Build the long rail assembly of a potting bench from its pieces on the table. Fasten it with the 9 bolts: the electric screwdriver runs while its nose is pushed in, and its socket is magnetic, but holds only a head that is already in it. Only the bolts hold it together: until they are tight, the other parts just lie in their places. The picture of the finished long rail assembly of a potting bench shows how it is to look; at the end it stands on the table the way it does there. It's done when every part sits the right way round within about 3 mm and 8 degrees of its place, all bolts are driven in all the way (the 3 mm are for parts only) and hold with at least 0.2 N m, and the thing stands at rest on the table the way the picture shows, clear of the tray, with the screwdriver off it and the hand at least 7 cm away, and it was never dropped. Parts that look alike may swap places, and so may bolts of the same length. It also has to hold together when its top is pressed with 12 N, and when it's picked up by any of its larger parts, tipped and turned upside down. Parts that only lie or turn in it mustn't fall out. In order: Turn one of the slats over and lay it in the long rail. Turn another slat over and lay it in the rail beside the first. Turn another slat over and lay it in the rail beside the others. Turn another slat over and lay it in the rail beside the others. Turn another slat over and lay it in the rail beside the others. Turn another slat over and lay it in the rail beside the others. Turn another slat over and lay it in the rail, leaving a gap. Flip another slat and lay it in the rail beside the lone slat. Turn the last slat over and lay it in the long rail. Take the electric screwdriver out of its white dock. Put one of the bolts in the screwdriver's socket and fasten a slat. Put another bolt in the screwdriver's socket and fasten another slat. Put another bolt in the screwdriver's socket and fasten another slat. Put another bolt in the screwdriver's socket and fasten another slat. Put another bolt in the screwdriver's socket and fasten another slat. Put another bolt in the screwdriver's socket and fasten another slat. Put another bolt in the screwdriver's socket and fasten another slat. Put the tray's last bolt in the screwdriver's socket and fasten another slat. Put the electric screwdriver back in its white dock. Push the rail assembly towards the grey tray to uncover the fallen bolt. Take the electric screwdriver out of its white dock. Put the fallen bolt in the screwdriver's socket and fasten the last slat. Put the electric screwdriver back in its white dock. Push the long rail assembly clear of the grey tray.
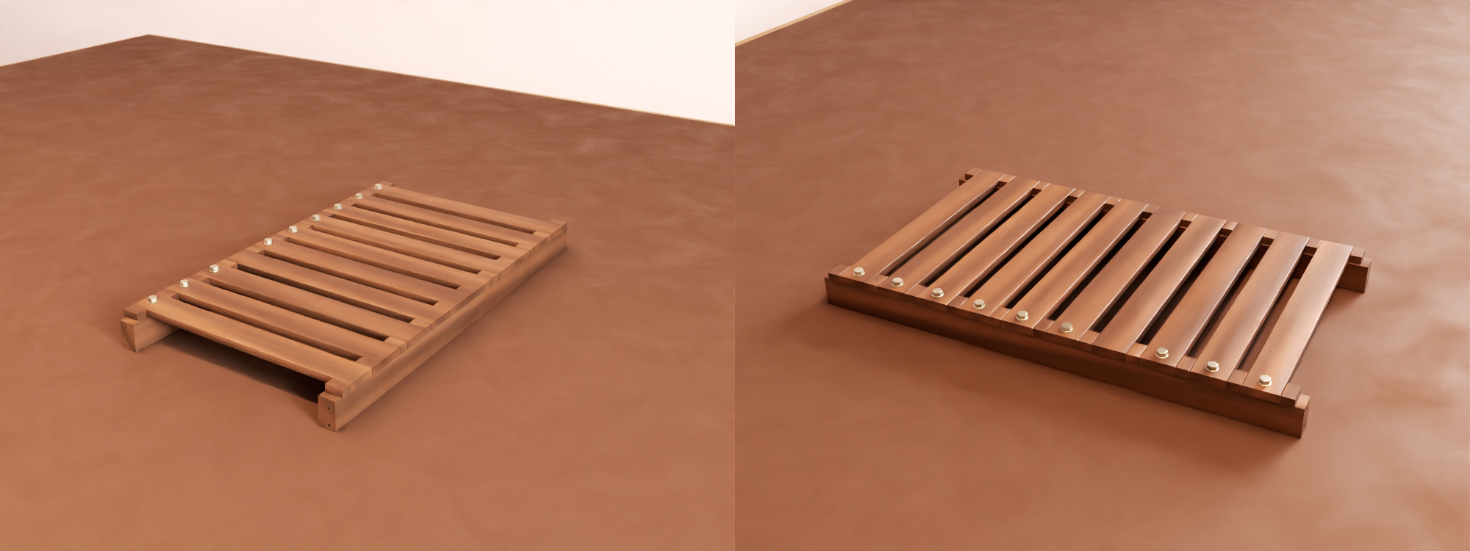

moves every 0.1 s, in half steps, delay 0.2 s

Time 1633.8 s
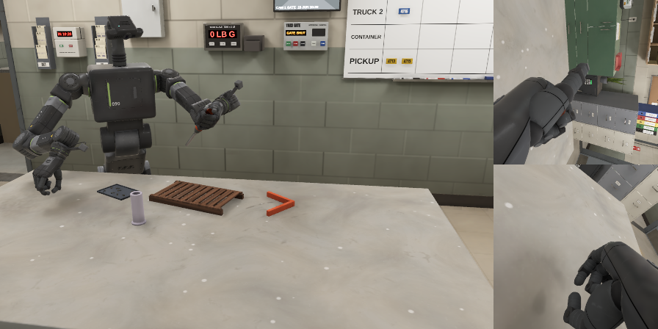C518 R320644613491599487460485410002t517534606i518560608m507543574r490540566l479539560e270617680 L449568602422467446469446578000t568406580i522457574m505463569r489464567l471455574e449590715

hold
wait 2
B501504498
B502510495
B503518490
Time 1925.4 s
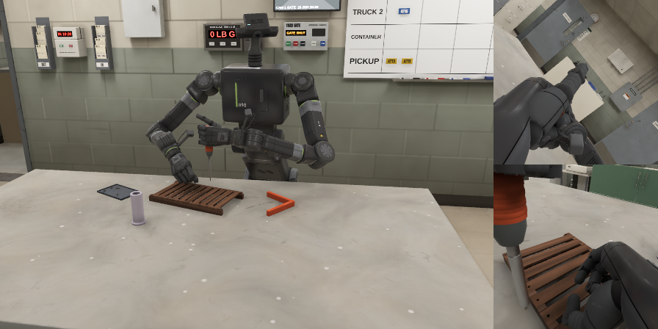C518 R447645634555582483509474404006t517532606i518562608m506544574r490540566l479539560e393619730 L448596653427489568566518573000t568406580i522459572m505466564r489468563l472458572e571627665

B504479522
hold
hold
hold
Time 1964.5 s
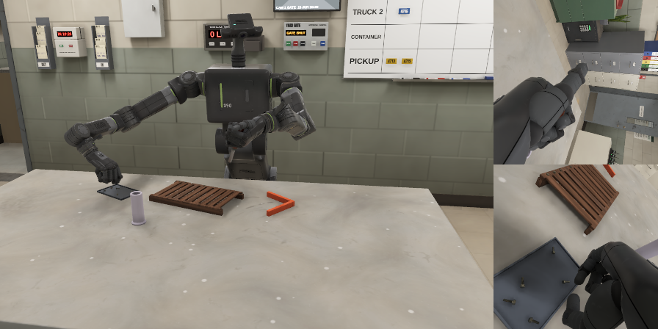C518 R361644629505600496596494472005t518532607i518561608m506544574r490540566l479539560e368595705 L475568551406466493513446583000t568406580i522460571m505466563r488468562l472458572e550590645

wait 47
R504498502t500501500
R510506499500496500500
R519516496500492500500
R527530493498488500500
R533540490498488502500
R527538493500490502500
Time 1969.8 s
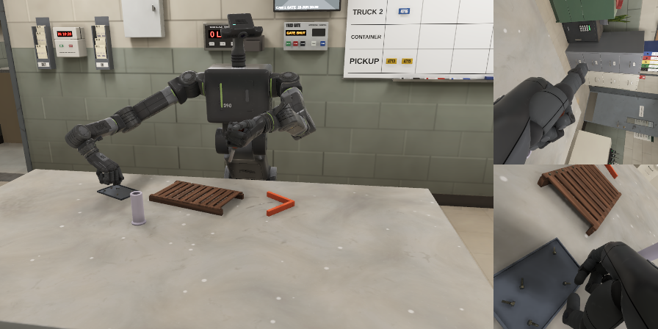C518 R362646629505600496597494475004t518533607i518561608m506544574r490540566l479539560e369596704 L475568551406466493513446583000t568406580i522460571m505466563r488468562l472458572e550590645

R514528498
R504514500
hold
R502498502
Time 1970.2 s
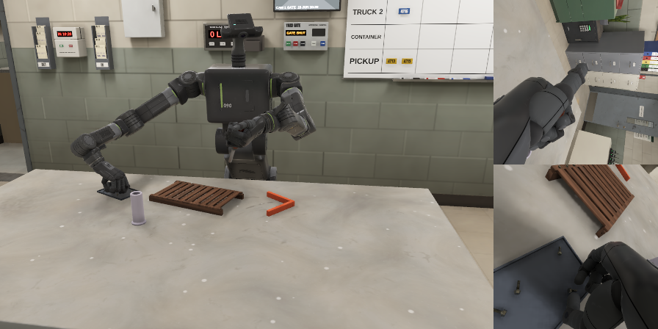C518 R367653626505600496598494482004t518533607i518561608m506544574r490540566l479539560e372599701 L475568551406466493513446583000t568406580i522460571m505466563r488468562l472458572e549590645

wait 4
R502498502
R502500502
hold
R504500502
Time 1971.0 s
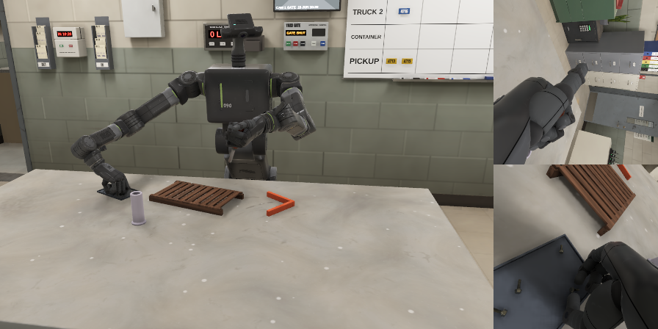C518 R367655626505600496598494482004t518533607i518561608m506544574r490540566l479539560e373599701 L475568551406466493513446583000t568406580i522460571m505466563r488468562l472458572e550590645

Rt500502500i500497500
Rt500504500i500495500
hold
Rt500503500i501495500
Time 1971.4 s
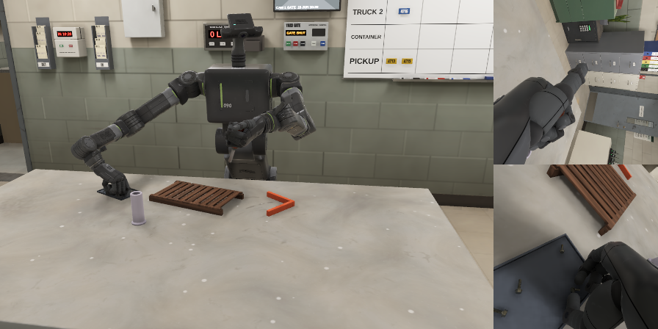C518 R367655626505600496598494482004t518533607i518560608m506544574r490540566l479539560e373600701 L475568551406466493513446583000t568406580i522460571m505466563r488468562l472458572e550590645

Ri501495500
Rt500502500i501495500
Rt500502500
R502500502t500504500
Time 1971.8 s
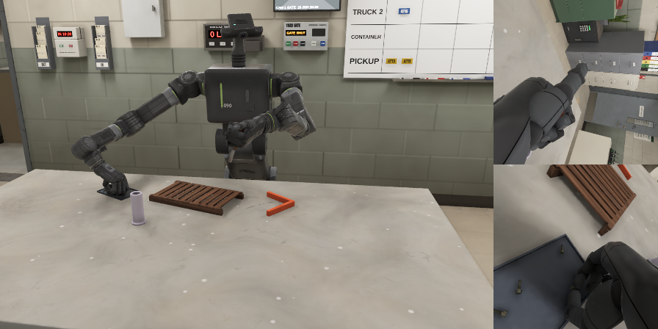C518 R367655627505600496598494482000t518537607i519554608m506543574r490540566l479539560e373600701 L475568551406466493513446583000t568406580i522460571m505466563r488468562l472458572e549590645

Rt500501498i500499499
Rt500503498i500497498m500500498r500501498l500501498
R502498502i500496498m500500497r500500497l500500497
Rt501504498i501495498m500500497
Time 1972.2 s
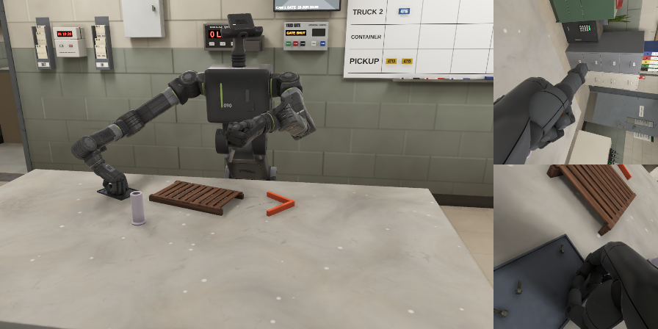C518 R367655627505600496598494482000t518539607i519552608m506544574r490540566l479539560e373600701 L475568551406466493513446583000t568406580i522460571m505466563r488468562l472458572e549590645

Rm500500497r500500497l501500497
Rm500500497r500500497
Rm500500497l501501498
Ri500496498m500500497r500500497l500500498e521524490
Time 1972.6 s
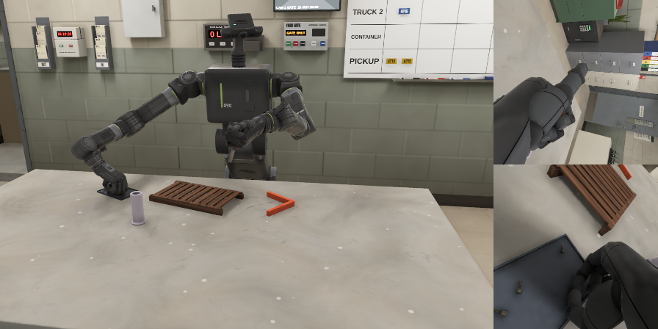C518 R367655627505600496598494482000t518538607i520551608m506544571r491540562l479539556e373600701 L475568551406466493513446583000t568406580i522460571m505466563r488468562l472458572e549590645

Rm500500497l500500498
Rt500504498i500497498m500500497r499501497l500500498
Rt500503498r499501499l500501499
Rm500501499r499502500
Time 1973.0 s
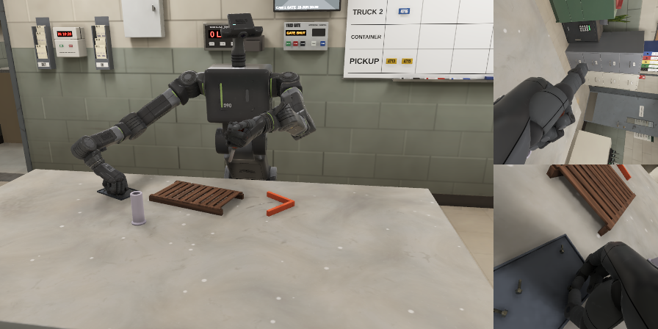C518 R367655627505600496598494482000t518538606i519551607m506544567r491540559l479540554e375603700 L475568551406466493513446583000t568406580i522460571m505466563r488468562l472458572e549590645

Rr500502500l500501500
hold
R502498500
R502496500
R502494502
R502490502m500500501
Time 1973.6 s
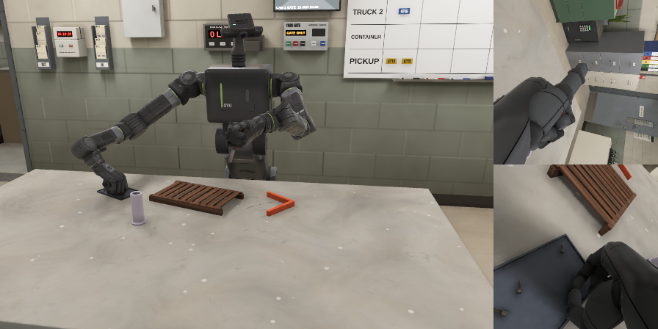C518 R367655627505600496598494482000t518538606i519551607m506545565r490542558l479541553e375603700 L475568551406466493513446583000t568406580i522460571m505466563r488468562l472458572e549590645

R502484502
R504480500t500504499
R512482499504504496500
R525486495511508493500
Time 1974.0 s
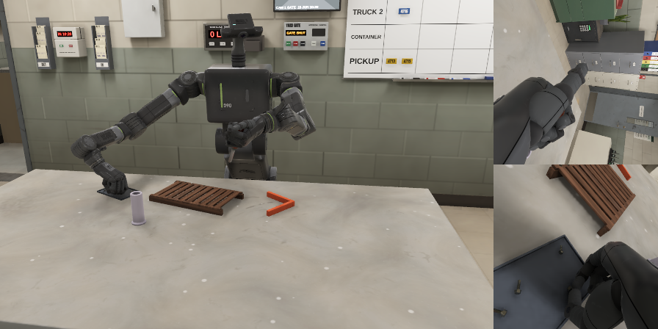C518 R367654626505600496598494482000t518538606i519551607m506545565r490542558l479541553e375602700 L475568551406466493513446583000t568406580i522460571m505466563r488468562l472458572e549590645

R540486489517514490500t500505498i501496498m500500499
R552484484523520489500m500500498r500500499l500501499
R557482480526522487500i501495497r500501498
R556482482526522485500
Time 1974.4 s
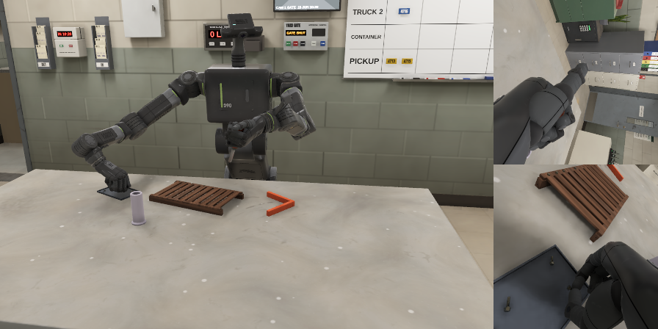C518 R371651626509600502597492476000t518539607i519551608m506545565r490542558l479541553e376602698 L475568551406466493513446583000t568406580i522460571m505466563r488468562l472458572e549590645

R558482483526524485500m500500499l500500499
R560482483528524485500
R559482481528522485500
R556482482526522485500
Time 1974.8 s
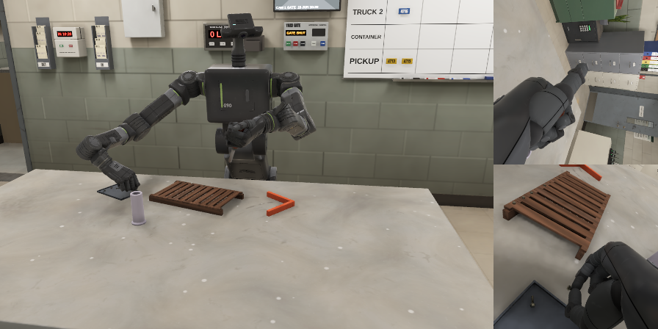C518 R384649623521596519590488458000t518539607i519551608m506545564r490543556l478542551e382602691 L475568551406466493513446583000t568406580i522460571m505466563r488468562l472458572e549590645

R558484483526522485500
R558484485526524485500
R558484485526524485500
R556486484526522485500
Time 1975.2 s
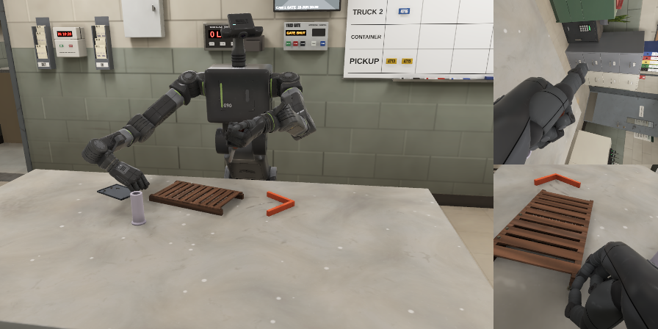C518 R396646621536588533581489442000t518539607i519551608m506545563r490543556l478542551e387601685 L475568551406466493513446583000t568406580i522460571m505466563r488468562l472458572e550590645

R556486484528522485500
R556486484528522487500
R558486485526524487500
R556486486526524485500
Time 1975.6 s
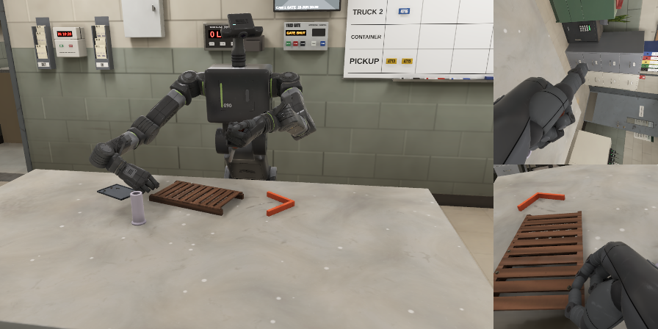C518 R409643619551575542569494428000t518539607i519551608m506545563r490543556l478542551e393603682 L475568551406466493513446583000t568406580i522460571m505466563r488468562l472458572e550590645

R556486486526522485500
R556486486526522485500e516514500
R560486487526524485500
R558488487528524485500t499504497
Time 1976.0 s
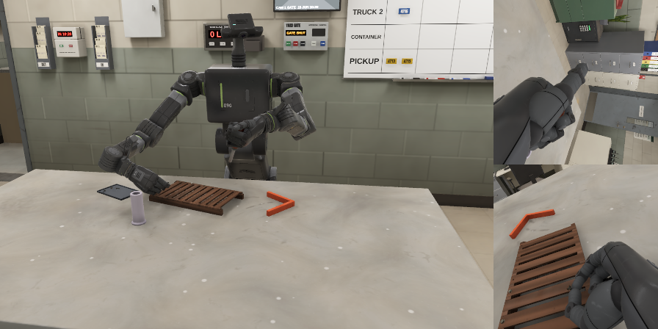C518 R422640617565561546556503417000t518539607i519551608m506545563r490543556l478542551e397606682 L475568551406466493513446583000t568406580i522460571m505466563r488468562l472458572e550590645

R560488487526522485500
R560486487526522485500
R560486489526524485500
R558486489526524485500t500505498
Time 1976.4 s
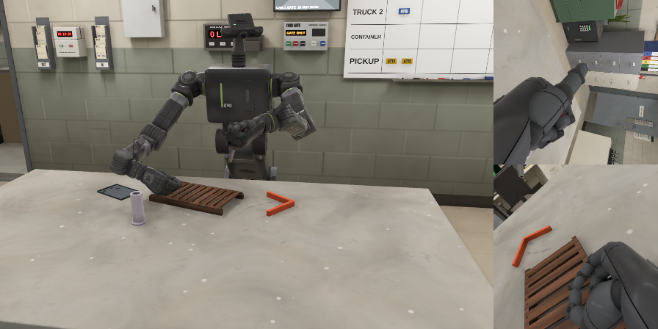C518 R437636614580542544541516410000t517539606i519551608m506545563r490543556l478542551e402612684 L475568551406466493513446583000t568406580i522460571m505466563r488468562l472458572e550590645

R557486491528524485500
R555486490528524485500
R558486489526524483500
R556488488526522485500
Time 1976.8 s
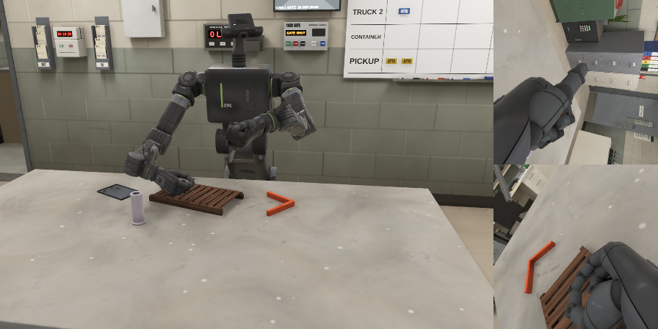C518 R449633612589527537529529409000t517539607i519551608m506545563r490543556l478542551e405617686 L475568551406466493513446583000t568406580i522460571m505466563r488468562l472458572e550590645

R558488489526522485500
R560488489526522485500
R559486491526524485500e523520513
R559486491528524485500
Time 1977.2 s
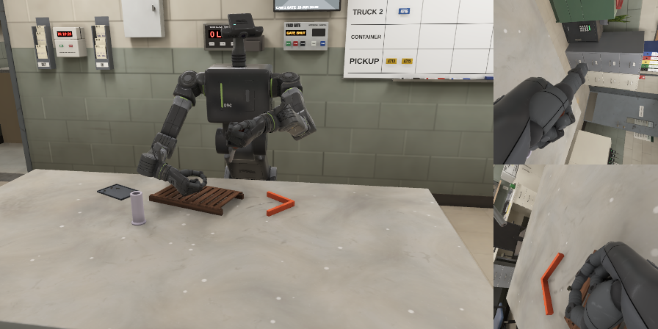C518 R462629609596511526519543412000t517539607i519551608m506545563r490543556l478542551e410622689 L475568551406466493513446583000t568406580i522460571m505466563r488468562l472458572e550590645

R561486491528524485500e521514509
R562486489526522485500e512508503
R545486491520518488500
R531490494515512492500
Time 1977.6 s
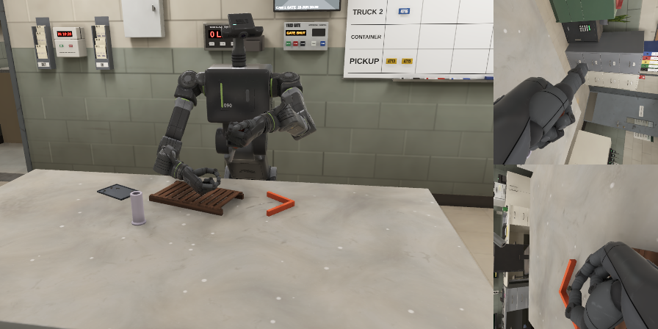C518 R478625605600495508509561421000t517539607i519551608m506545563r490543556l478542551e415626692 L475568551406466493513446583000t568406580i522460571m505466563r488468562l472458572e549590645

R514494498
R506496501502502498500
hold
hold
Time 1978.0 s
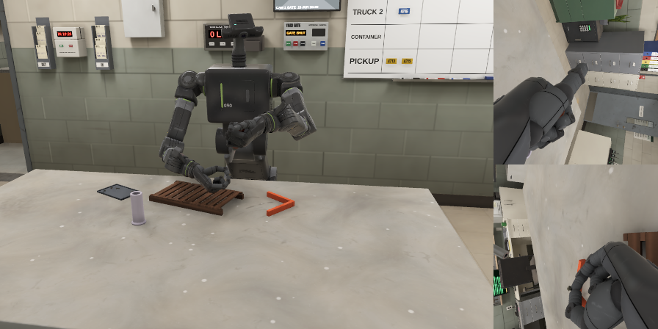C518 R484623603599490500507567426000t517539607i519551608m506545563r490543556l478542551e416627692 L475568551406466493513446583000t568406580i522460571m505466563r488468562l472458572e549590645

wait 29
Rt501504498
hold
hold
hold
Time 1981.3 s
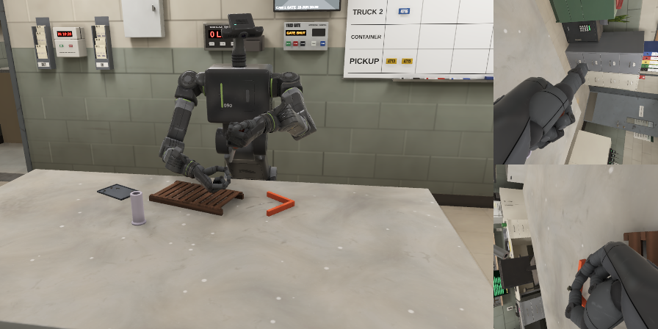C518 R484623603599489499507567426000t517539607i519551608m506545563r490543556l478542551e417627692 L475568551406466493513446583000t568406580i522460571m505466563r488468562l472458572e550590645

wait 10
L497500506500500498500
L494506513500500496500
R498496504500502502500 L489516525499502492500
R498494504500504504500e486496500 L484526536497502490500
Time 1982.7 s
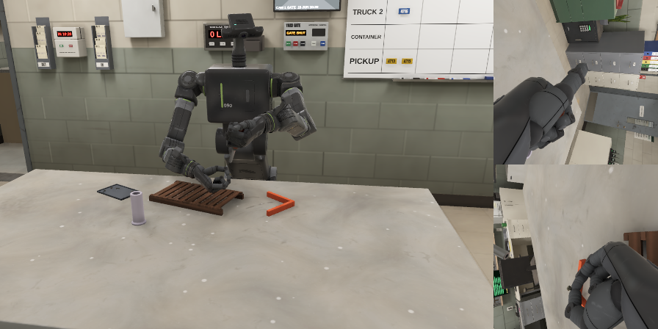C518 R484623603599489499507567426000t518539607i519551608m506545563r490543556l478542551e417627692 L475569551406466493513446583000t568406580i522460571m505466563r488468562l472458572e550590645

R498494504500504504500 L479534544497504488500
R498494504500504504500e480492500 L479538546499504488500
R498496504500504502500 L481534542499504488500
R498496502498504502500 L484528534499502490500
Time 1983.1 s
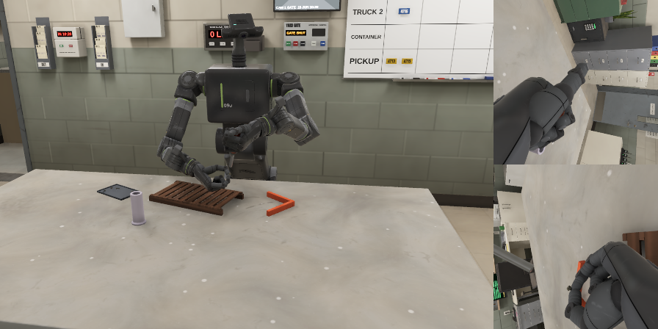C518 R484622604600492497504567426000t518539607i519551608m506545563r490543556l478542551e415627693 L471576558404473495511447584000t568406580i522460571m505466563r488468562l472458572e553596648

R500498502 L491516525499502494500
hold
hold
hold
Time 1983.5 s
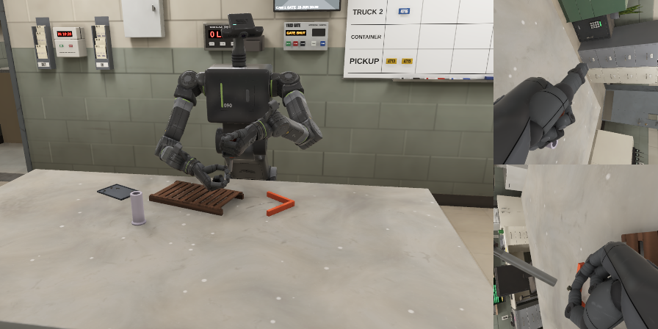C518 R484622604600493495501567425000t518539607i519551608m506545563r490543556l478542551e413626693 L469582564402478497509447584000t568406580i522460571m505466563r488468562l472458572e556601650

L498496504500500498500
hold
hold
hold
hold
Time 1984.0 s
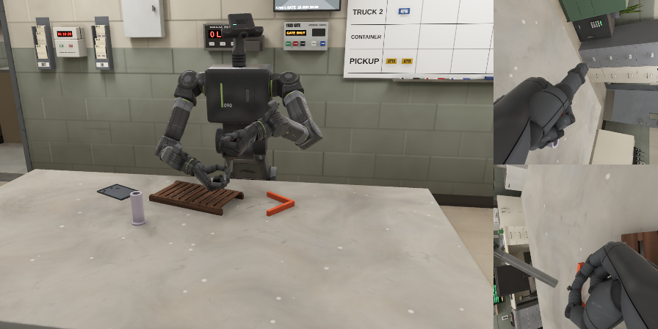C518 R484622604600493495501567425000t518539607i519551608m506545563r490543556l478542551e413626693 L469582565402479497509447584000t568406580i522460571m505466563r488468562l472458572e556601651

L500496502
hold
hold
Rt500504498
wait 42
R500496502498500502500
R500494500496498502500
R502492498492498501500
R504490498490496503500
R502490498492496503500
R502490498492498501500
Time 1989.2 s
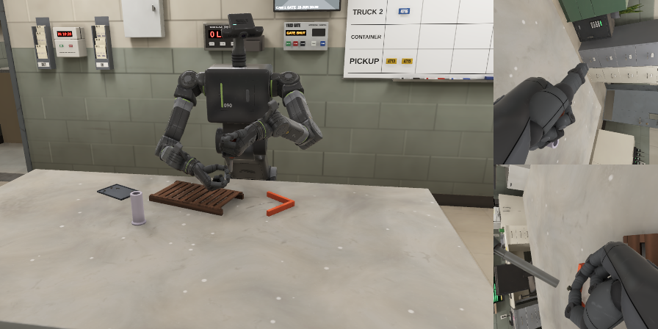C518 R484622603600493496501564423000t518539607i519551608m506545563r490543556l478542551e413626693 L469582565402479497509447584000t568406580i522460571m505466563r488468562l472458572e556601650

R502490498494498501500
R502490498
R500490496
R500494498
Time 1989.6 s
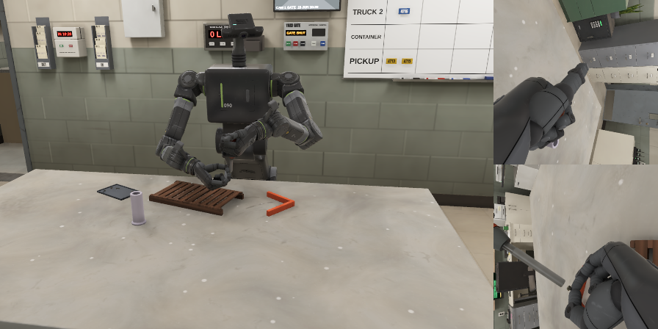C518 R485621603600495499502560420000t518539607i519551608m506545563r490543556l478542551e414626692 L469582565402479497509447584000t568406580i522460571m505466563r488468562l472458572e556601650

R500492498
hold
R500494500
R498494500
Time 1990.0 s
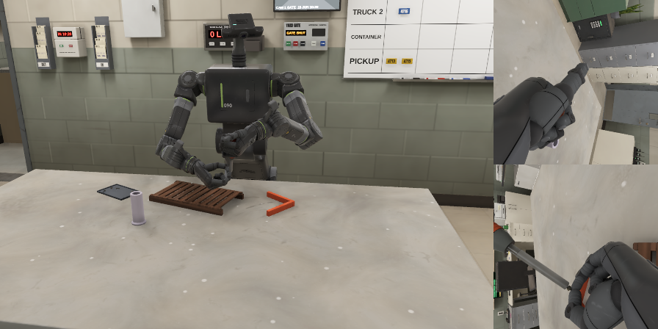C518 R485620602600495499502560420000t518539607i519551608m506545563r490543556l478542551e414625690 L469582565402479497509447584000t568406580i522460571m505466563r488468562l472458572e556601650

hold
hold
R500498502
R500498504
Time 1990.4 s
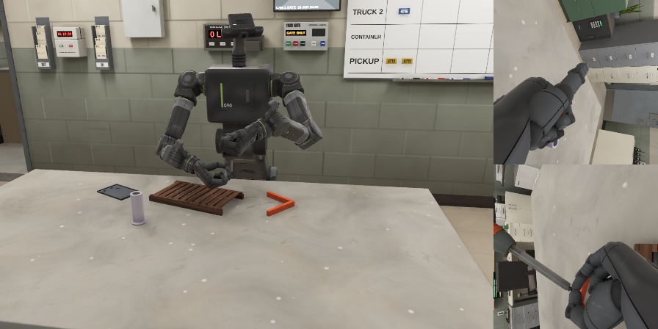C518 R485619601600495499502560420000t517539607i519551608m506545563r490543556l478542551e414624690 L469582564402479497509447584000t568406580i522460571m505466563r488468562l472458572e556601650

R499502506
R499504508
R499506510
R499504510
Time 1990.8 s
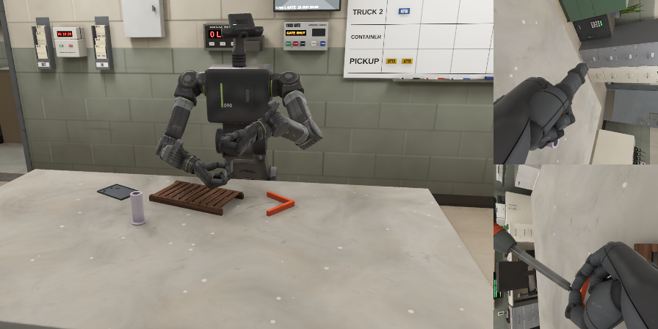C518 R485619602600495499502560420000t517538607i519551608m506545563r490543556l478542551e414625690 L469582565402479497509447584000t568406580i522460571m505466563r488468562l472458572e556601650

R499504510
R499504508
hold
R500500504
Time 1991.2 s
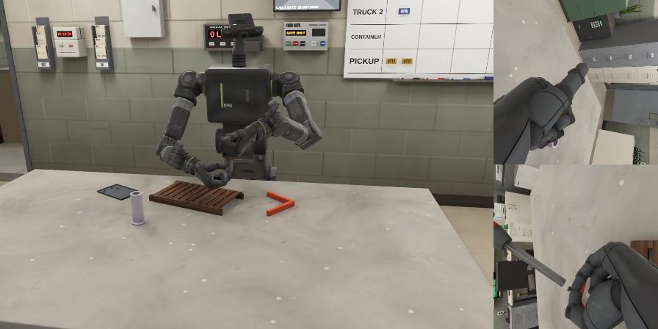C518 R484621603600495499502560420000t517538607i519551608m506545563r490543556l478542551e413626692 L469582565402479497509447584000t568406580i522460571m505466563r488468562l472458572e556601651

hold
R500498502
hold
hold
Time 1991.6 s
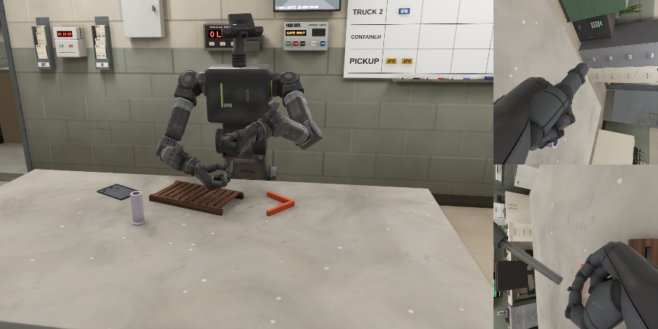C518 R484622604600495499502560420000t517538607i519551608m506545563r490543556l478542551e413626692 L469582565402479497509447584000t568406580i522460571m505466563r488468562l472458572e556601651

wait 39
Rt501505497
hold
hold
hold
hold
hold
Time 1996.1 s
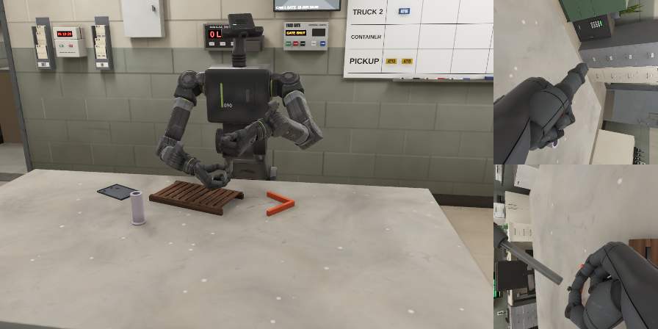C518 R484622604600495499502560420000t518539607i519551608m506545563r490543556l478542551e413626692 L469582565402479497509447584000t568406580i522460571m505466563r488468562l472458572e556601650

hold
hold
hold
hold
hold
hold
hold
hold
hold
hold
hold
hold
hold
hold
hold
hold
hold
hold
hold
hold
hold
hold
hold
hold
hold
hold
hold
hold
hold
hold
hold
hold
hold
hold
hold
hold
Rt500505497
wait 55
R500496502498500498500
R500496500499498494500
R500496498501498492500
R502494496501498492500
R502494498501498492500
